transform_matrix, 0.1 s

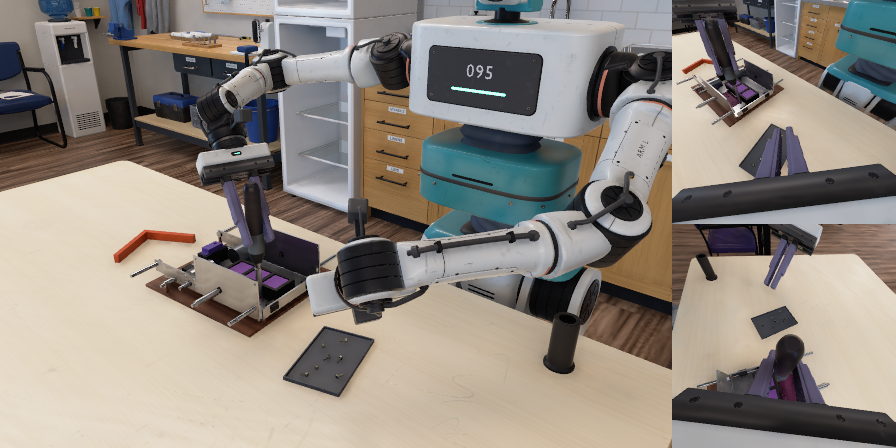R 443 -242 155, 21 61 -77, 94 -33 0, 30. L 461 -9 133, -55 -56 -63, -78 61 14, 9. Base. Camera 990 442 577, -67 -61 -42, -67 74 -1
right matrix: 0.253 0.944 0.213 0.443 0.723 -0.331 0.607 -0.242 0.643 0.001 -0.766 0.155; gripper: 0.030
left matrix: -0.308 -0.779 -0.546 0.461 -0.562 0.612 -0.556 -0.009 0.768 0.136 -0.626 0.133; gripper: 0.009
base: 0.000 0.000 0.000

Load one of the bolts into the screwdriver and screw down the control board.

right matrix: 0.253 0.944 0.213 0.442 0.724 -0.331 0.606 -0.242 0.642 0.001 -0.767 0.149; gripper: 0.000
left matrix: -0.308 -0.779 -0.546 0.461 -0.563 0.612 -0.556 -0.009 0.767 0.136 -0.627 0.133; gripper: 0.010
